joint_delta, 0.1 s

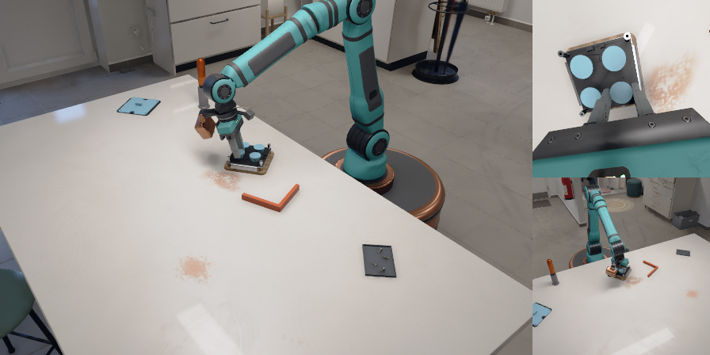R joints -17 10 104 11 76 43, 653 224 815, -22 13 -97, 49 87 0, 37. Base. Camera 948 1628 1691, -22 -79 -57, -96 27 0

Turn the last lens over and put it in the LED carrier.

R500501502500496500495 B500500500
